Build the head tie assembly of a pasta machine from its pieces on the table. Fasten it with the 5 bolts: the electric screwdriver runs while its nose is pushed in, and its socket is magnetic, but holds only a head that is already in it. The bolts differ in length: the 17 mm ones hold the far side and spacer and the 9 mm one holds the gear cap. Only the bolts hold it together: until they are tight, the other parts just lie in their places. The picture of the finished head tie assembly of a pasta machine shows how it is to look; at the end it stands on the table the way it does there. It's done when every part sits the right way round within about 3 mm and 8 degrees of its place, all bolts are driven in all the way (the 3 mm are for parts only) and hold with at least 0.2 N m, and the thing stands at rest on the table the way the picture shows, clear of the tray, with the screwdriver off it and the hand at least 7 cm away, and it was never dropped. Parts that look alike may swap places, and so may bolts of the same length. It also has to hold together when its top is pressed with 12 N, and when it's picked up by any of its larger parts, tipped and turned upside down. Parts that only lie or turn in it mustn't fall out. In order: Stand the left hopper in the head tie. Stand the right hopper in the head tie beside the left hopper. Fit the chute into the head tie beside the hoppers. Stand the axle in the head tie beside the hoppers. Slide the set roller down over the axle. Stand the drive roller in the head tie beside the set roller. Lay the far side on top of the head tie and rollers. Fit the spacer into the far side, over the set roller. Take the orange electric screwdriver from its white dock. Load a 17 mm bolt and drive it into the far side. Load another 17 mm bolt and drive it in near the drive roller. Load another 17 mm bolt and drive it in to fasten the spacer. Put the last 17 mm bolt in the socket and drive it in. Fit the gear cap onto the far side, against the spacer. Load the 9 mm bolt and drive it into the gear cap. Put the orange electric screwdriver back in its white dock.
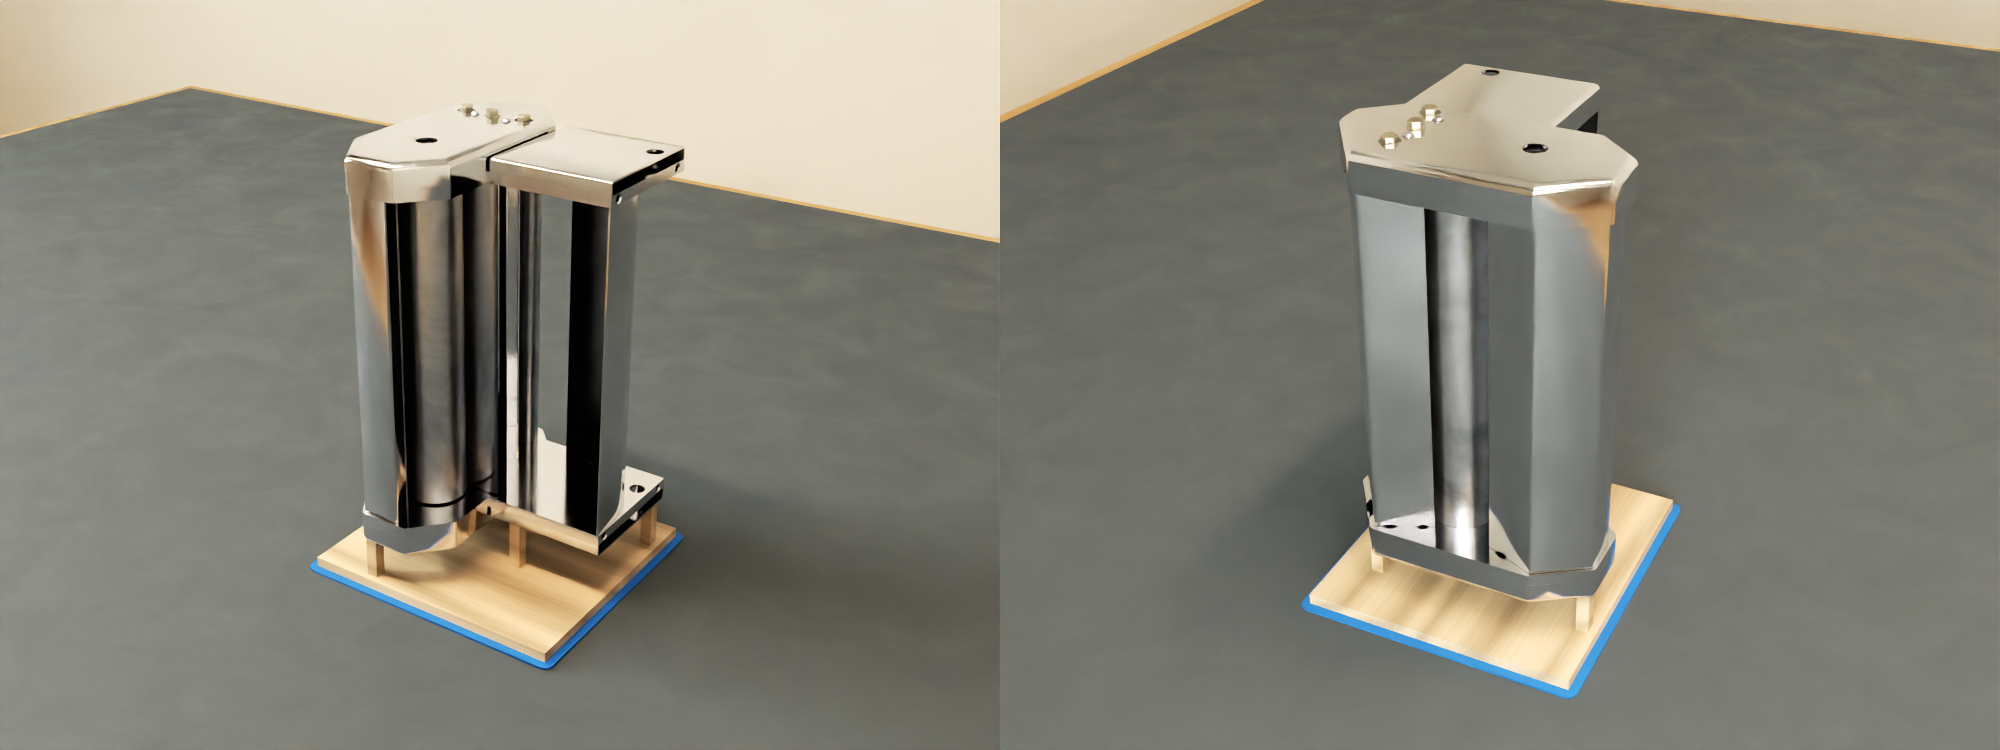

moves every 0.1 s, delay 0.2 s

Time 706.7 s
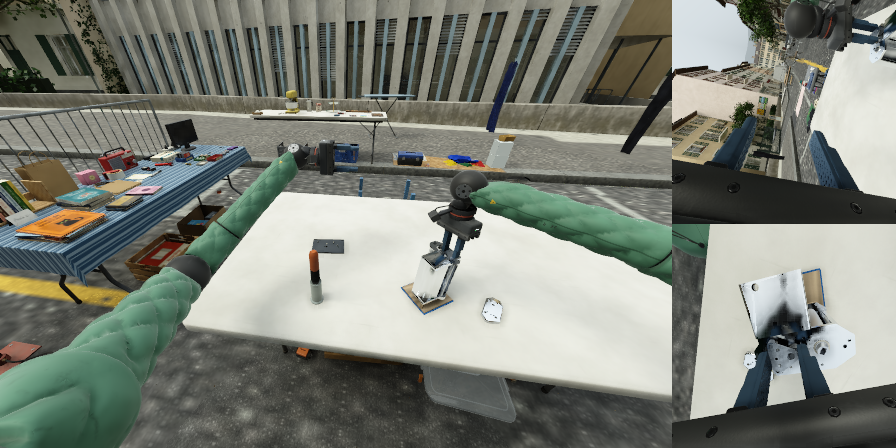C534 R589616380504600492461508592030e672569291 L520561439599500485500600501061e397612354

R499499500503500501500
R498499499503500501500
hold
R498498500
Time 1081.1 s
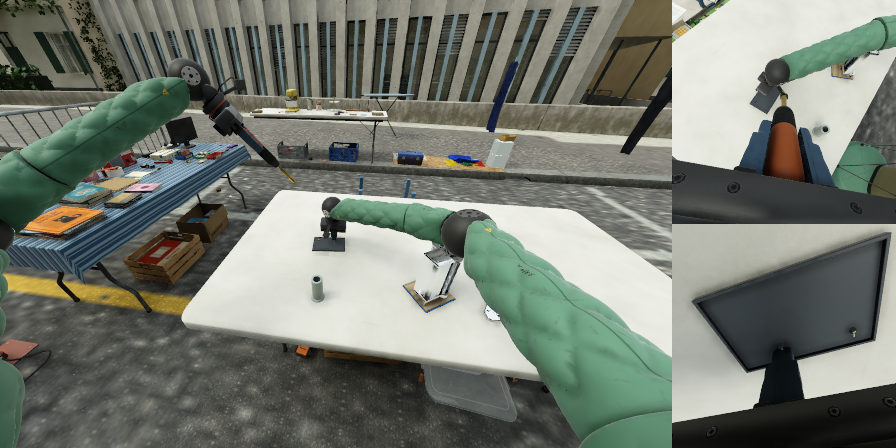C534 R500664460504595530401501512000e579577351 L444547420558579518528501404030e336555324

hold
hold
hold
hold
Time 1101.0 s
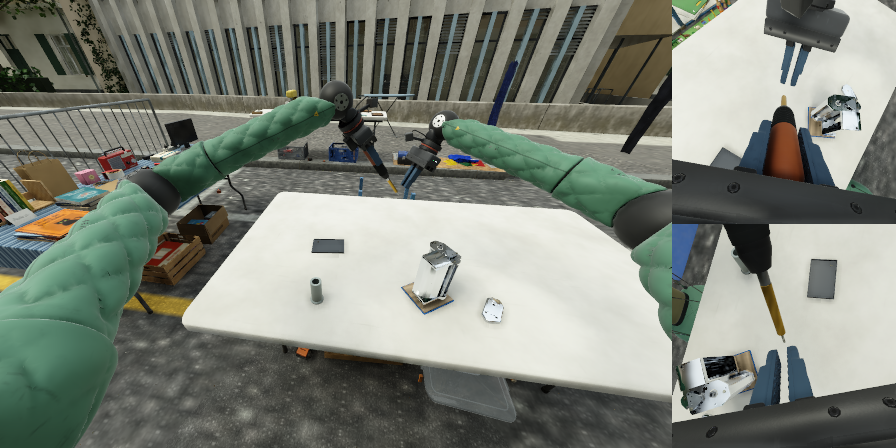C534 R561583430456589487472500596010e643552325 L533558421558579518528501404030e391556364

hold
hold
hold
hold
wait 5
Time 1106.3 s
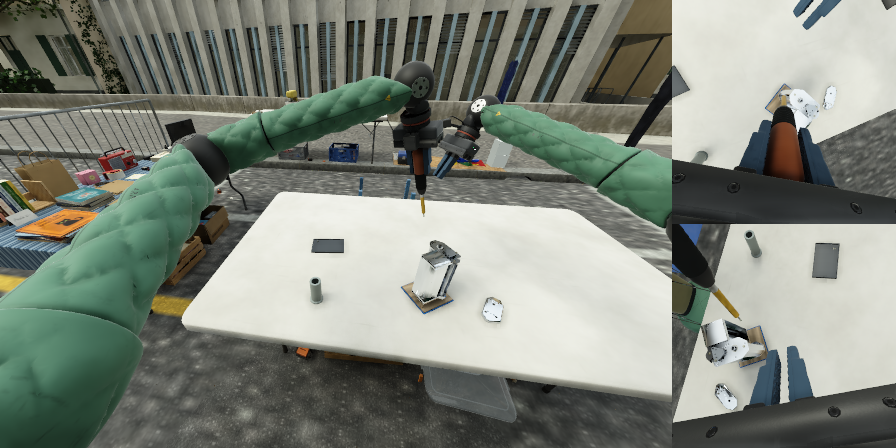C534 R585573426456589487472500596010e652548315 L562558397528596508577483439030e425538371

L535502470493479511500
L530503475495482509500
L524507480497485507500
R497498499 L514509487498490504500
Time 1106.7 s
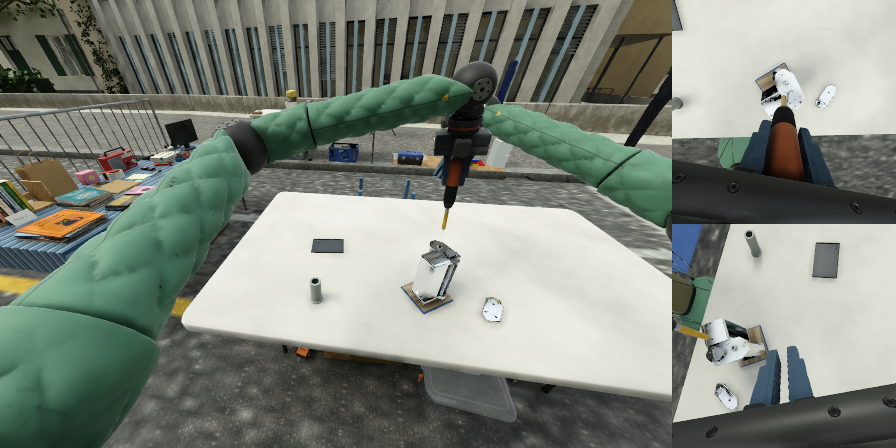C534 R585573426456589487472500596010e652548315 L578561383510599502595491470030e449531370

L506512493499495502500
L502512496
L500509498
L499505498
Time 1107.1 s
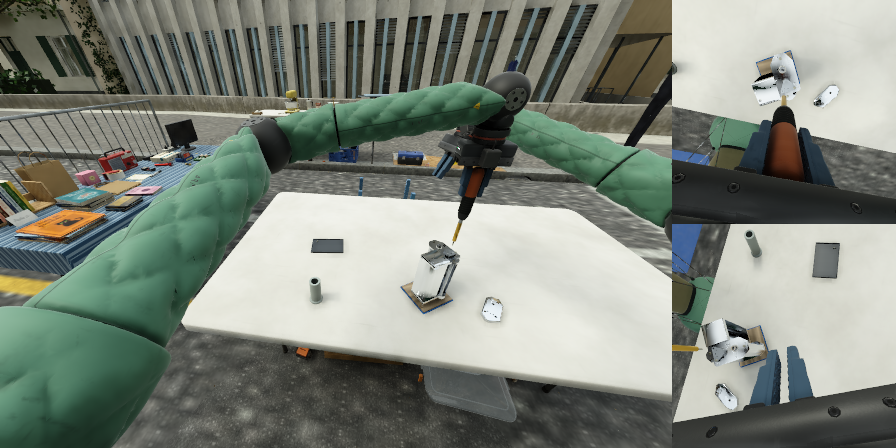C534 R585573426456589487472500596010e651548316 L586566377502600500599498486030e459530369

L499503498
L499501499
hold
hold
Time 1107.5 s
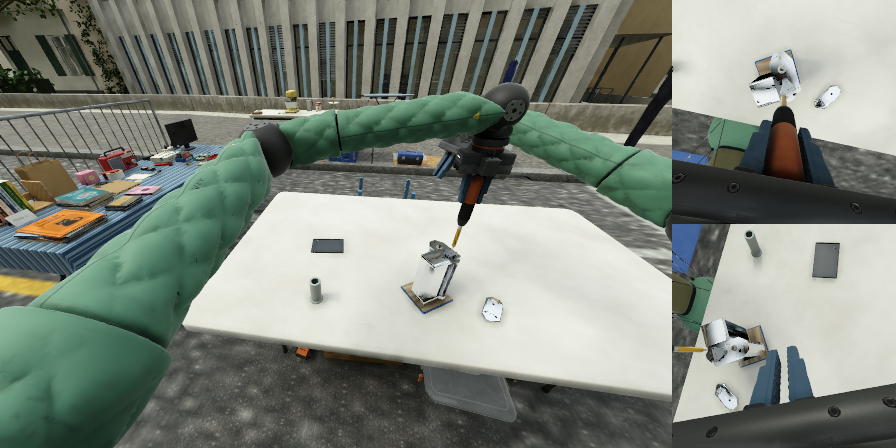C534 R585573426456589487472500596010e652548315 L587570377502600500599498486030e460532369

hold
hold
hold
hold
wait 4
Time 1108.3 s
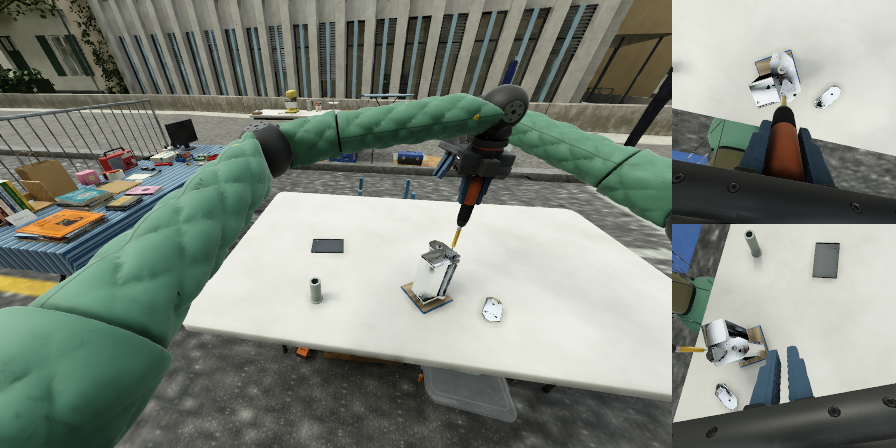C534 R585573426456589487472500596010e652548315 L587570377502600500599498486030e460533369

hold
hold
hold
hold
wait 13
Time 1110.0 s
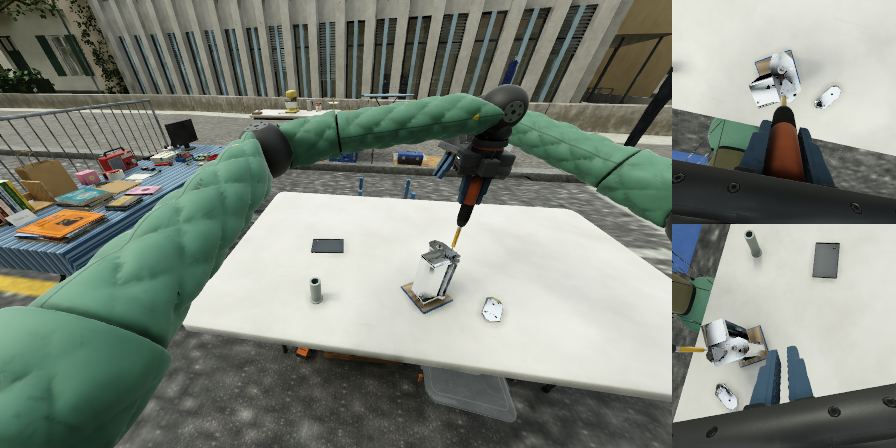C534 R585573426456589487472500596010e652548315 L587570377502600500599498486030e460533369

hold
hold
hold
hold
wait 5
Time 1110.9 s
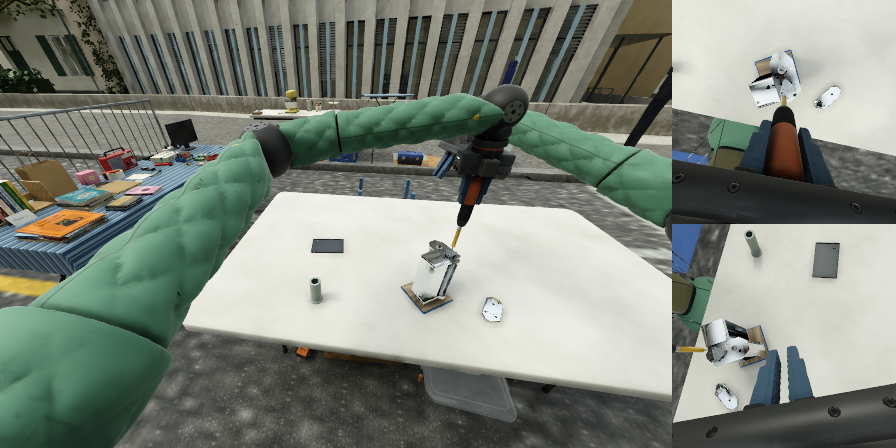C534 R585573426456589487472500596010e652548315 L587570377502600500599498486030e460533369

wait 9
L498498499
L497502499
L496505498
L496506498
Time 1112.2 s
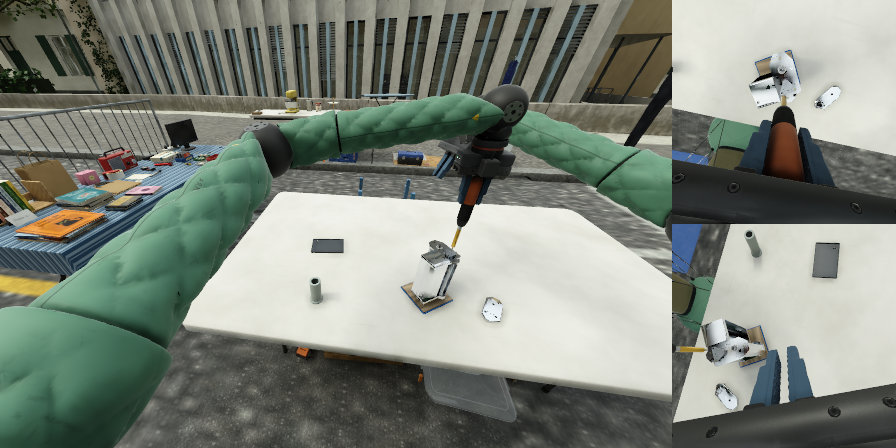C534 R585573426456589487472500596010e652548315 L587571377502600500599498486030e460533369

L497504499
L498501499
hold
hold
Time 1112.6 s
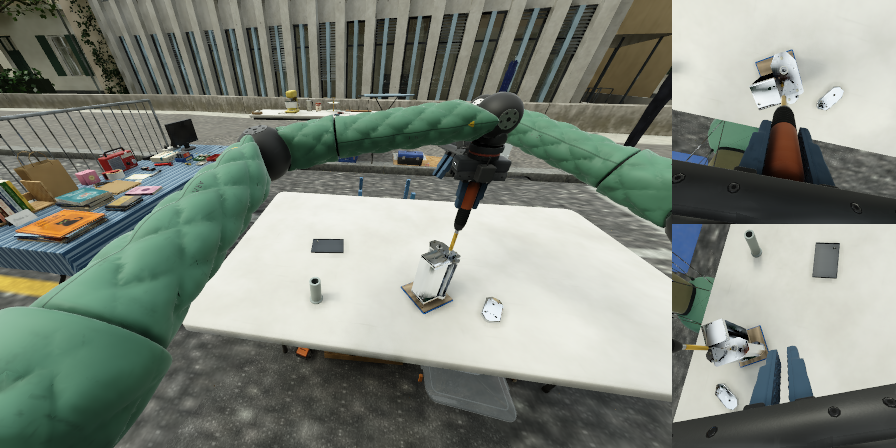C534 R585573426456589487472500596010e652548315 L586574377502600500599498486030e459534369

hold
hold
hold
hold
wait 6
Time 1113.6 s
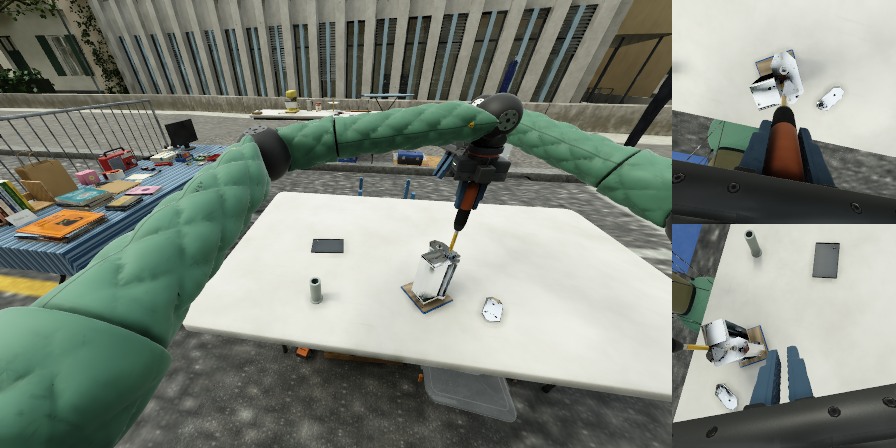C534 R585573426456589487472500596010e652548315 L586574377502600500599498486030e459534369

hold
hold
hold
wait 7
L498498499
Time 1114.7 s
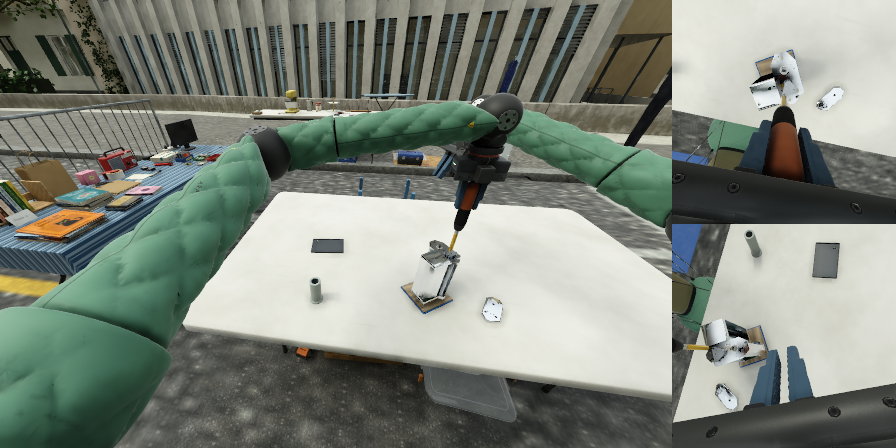C534 R585573426456589487472500596010e652548315 L586574377502600500599498486030e459534369

hold
hold
hold
hold
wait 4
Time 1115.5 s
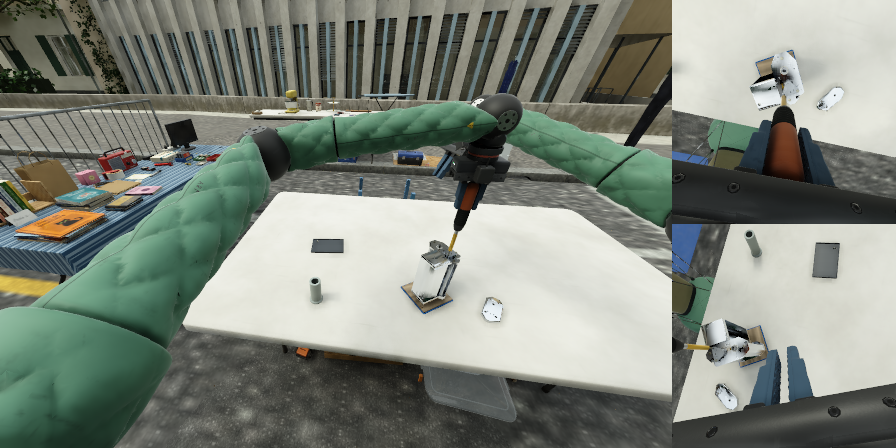C534 R585573426456589487472500596010e652548315 L585574377502600500599498486030e458535369

hold
hold
hold
hold
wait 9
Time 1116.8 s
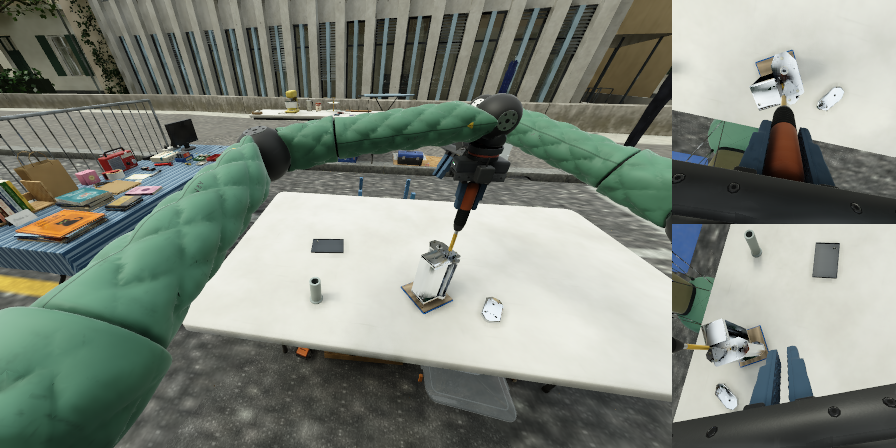C534 R585573426456589487472500596010e652548315 L585574377502600500599498486030e458535369

hold
L499497499
hold
hold
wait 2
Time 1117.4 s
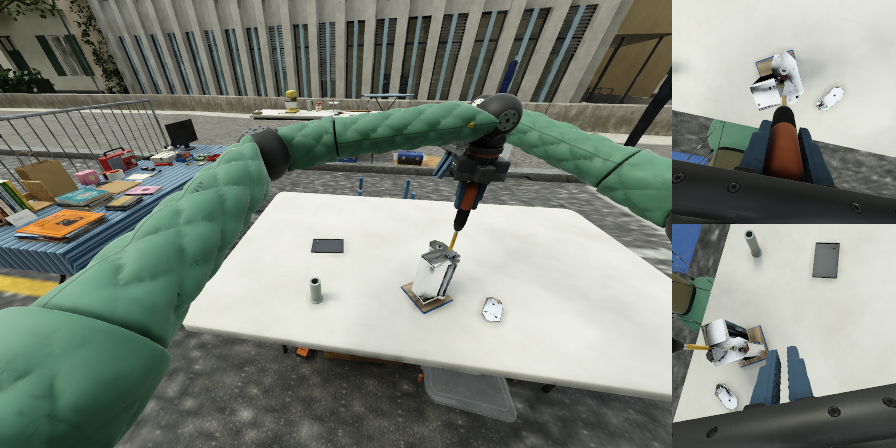C534 R585573426456589487472500596010e652548315 L586574377502600500599498486030e459535369

hold
hold
hold
hold
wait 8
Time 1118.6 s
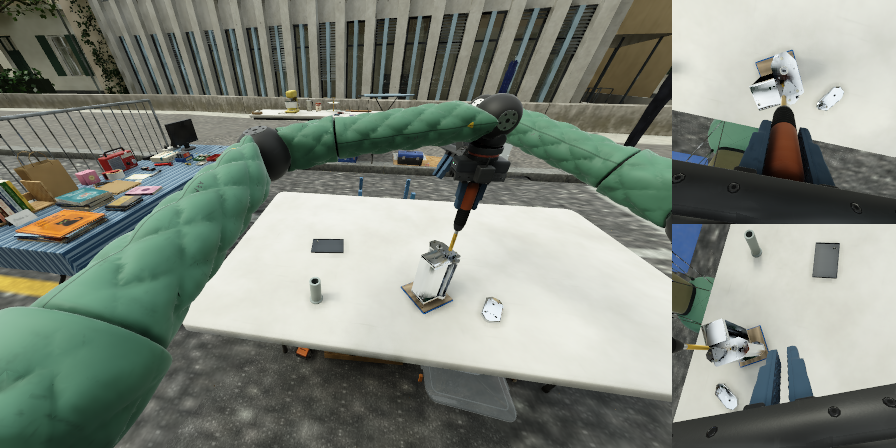C534 R585573426456589487472500596010e652548315 L586574377502600500599498486030e458535369

hold
hold
hold
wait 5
L499499499
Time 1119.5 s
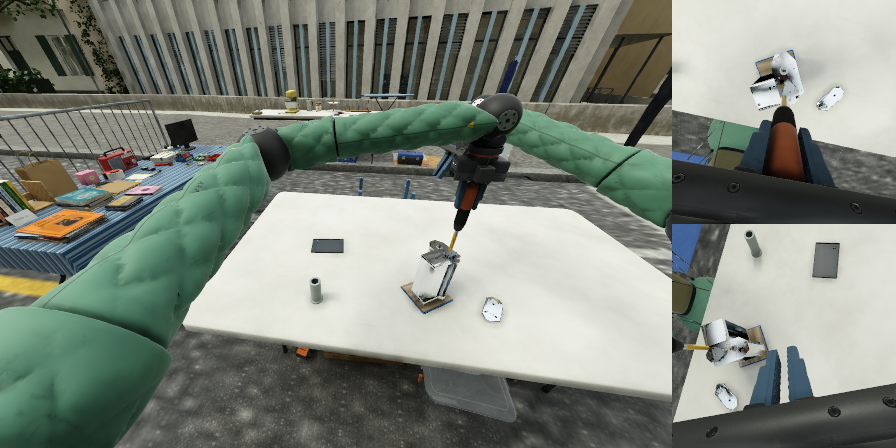C534 R585573426456589487472500596010e652548315 L586574377502600500599498486030e458535369

L499500500
L499500500
L499499499
L499499498
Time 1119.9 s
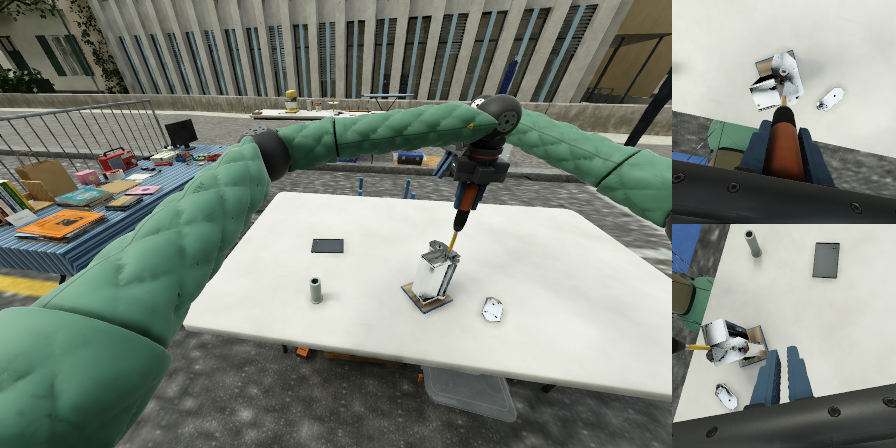C534 R585573426456589487472500596010e652548316 L586575378502600500599498486030e459535369

L498499498
L498500498
L498500499
L499500499
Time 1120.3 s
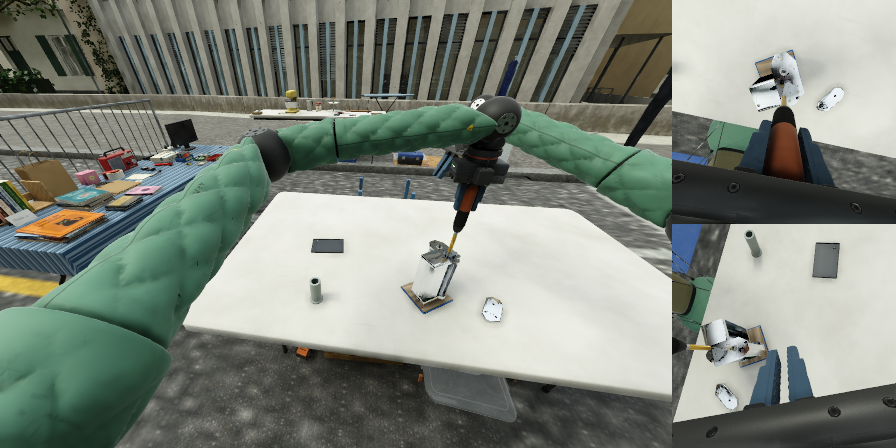C534 R585573426456589487472500596010e652548315 L586576377502600500599498486030e458535370

hold
L499499498
hold
hold
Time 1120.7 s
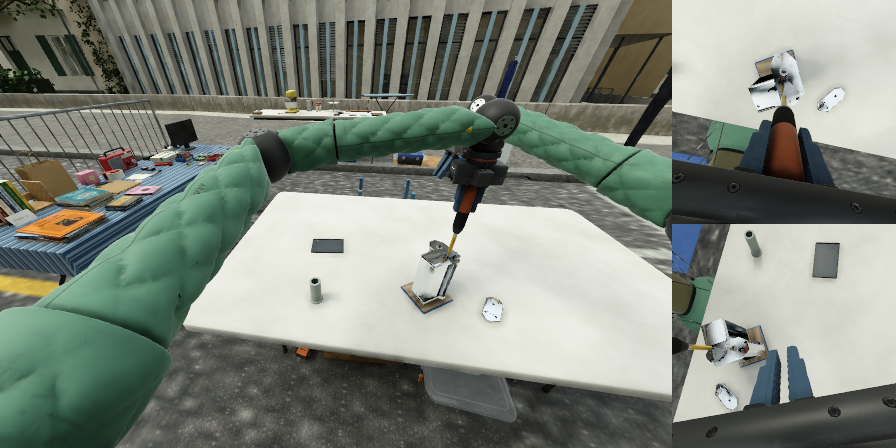C534 R585573426456589487472500596010e652548315 L586577377502600500599498486030e458536370

L499497499
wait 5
L498500499
L498502499
L499503499
L499503499
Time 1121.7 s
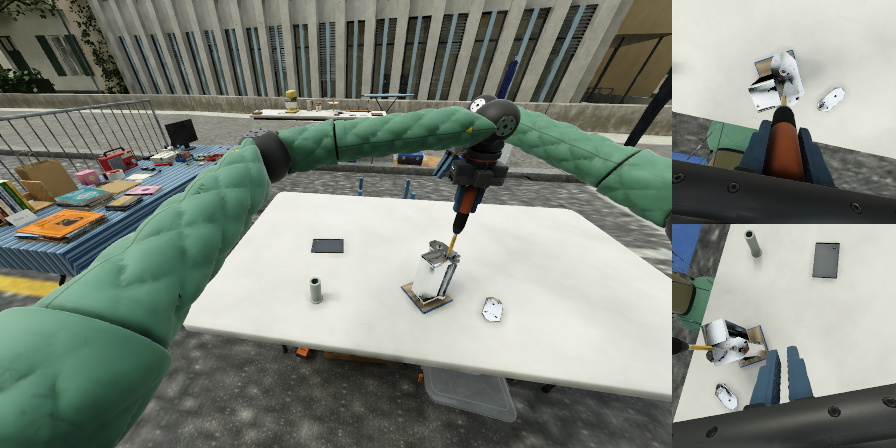C534 R585573426456589487472500596010e652548316 L586577377502600500599498486030e458536370

hold
L499502499
hold
L499502499
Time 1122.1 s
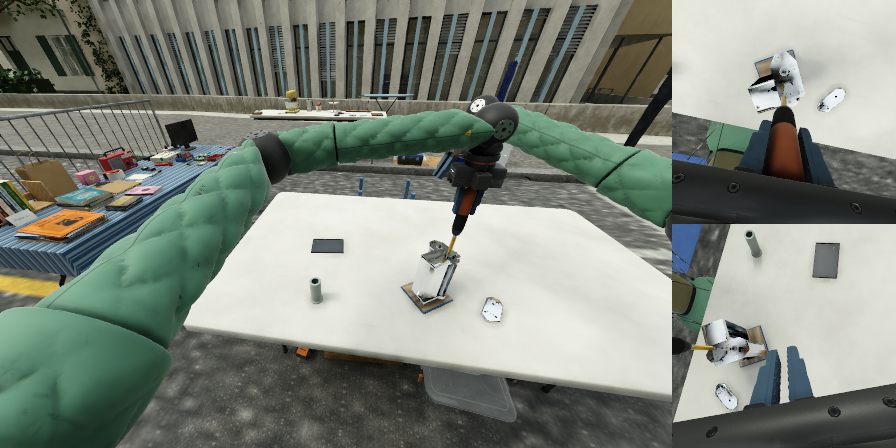C534 R585572426456589487472500596010e652548316 L586578378502600500599498486030e459537370

hold
L498502499
hold
L499502499
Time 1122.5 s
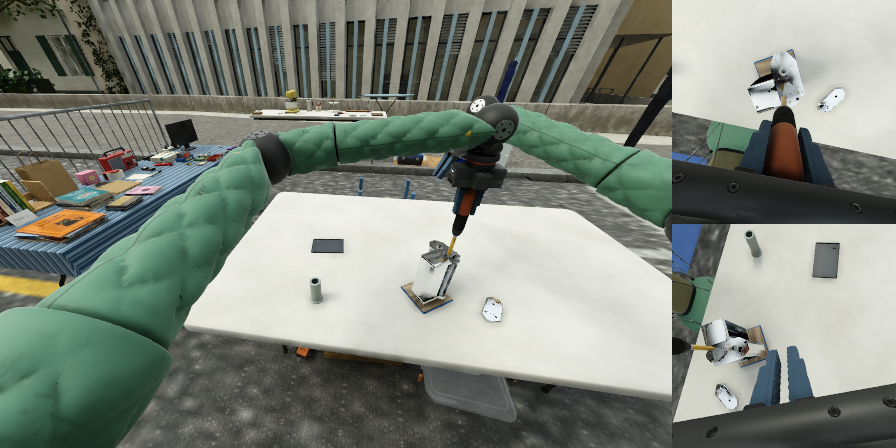C534 R585573426456589487472500596010e652548316 L586579378502600499599498486030e459537370

L499502499
hold
L498502499
hold
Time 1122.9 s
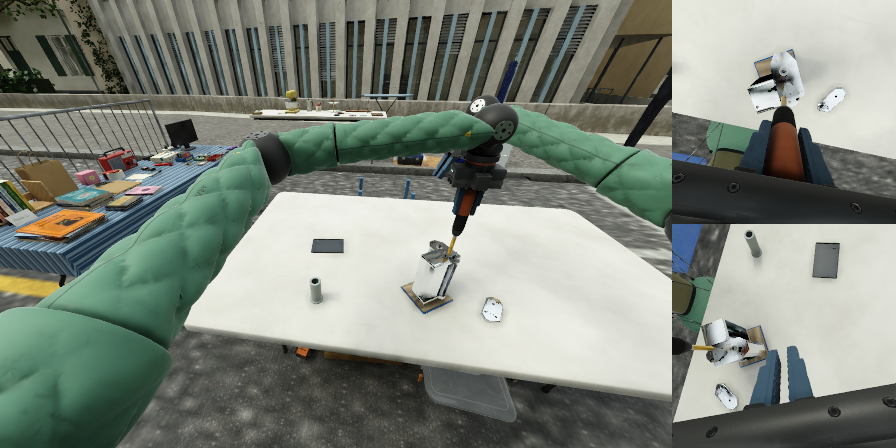C534 R585573426456589487472500596010e652548316 L586579378502600499599498486030e459537370

L499502499
L499502499
hold
L498503499
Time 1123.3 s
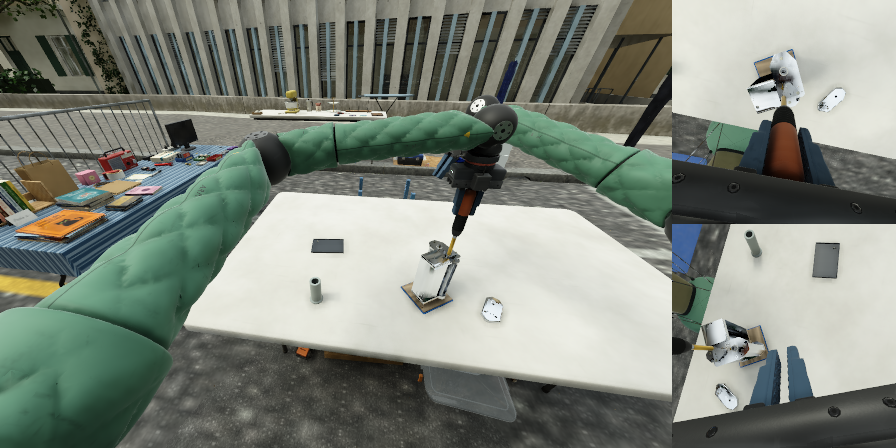C534 R585573426456589487472500596010e652548316 L586579378502600499599498486030e459537370

hold
hold
hold
L499502499
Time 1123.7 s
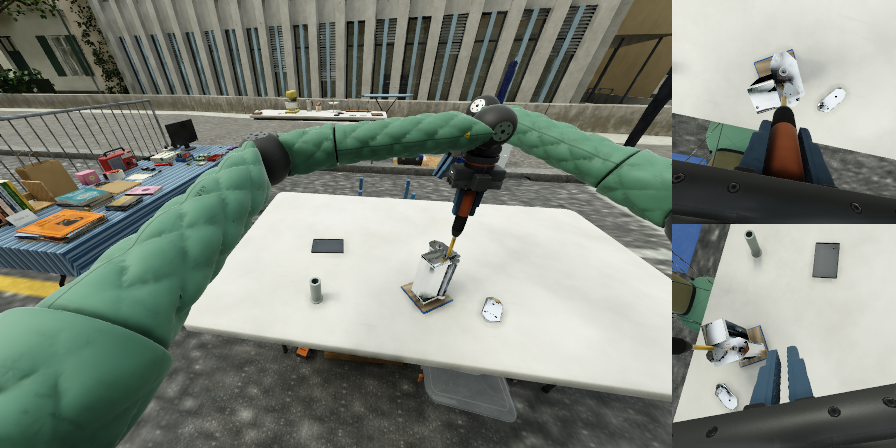C534 R585573426456589487472500596010e652548316 L586579378502600499599498486030e458537370

hold
hold
hold
L498503499
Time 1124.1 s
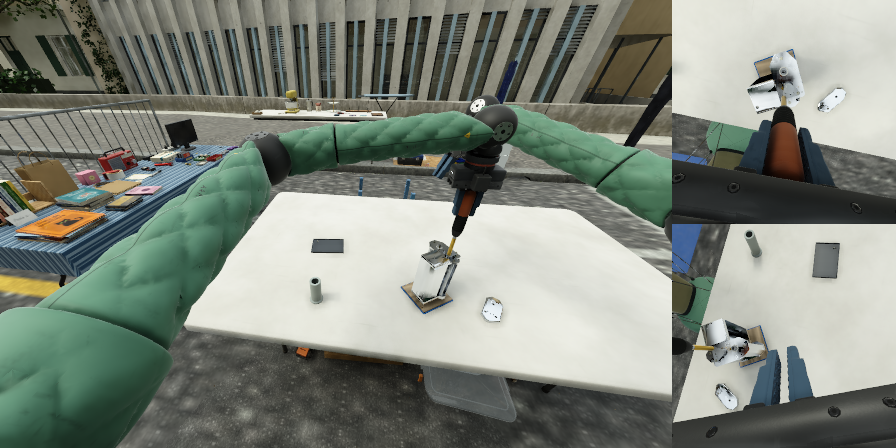C534 R585573426456589487472500596010e652548316 L586579378502600499599498486030e459537370

hold
hold
hold
L499502499
